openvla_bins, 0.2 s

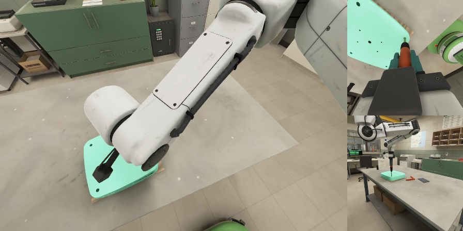R -94 124 380, -1 56 83, 94 29 -19, 30. Base. Head -20 56. Camera 1369, 0 -56 -83

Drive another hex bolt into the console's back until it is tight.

127 129 127 128 128 128 3 128 128 128 128 128
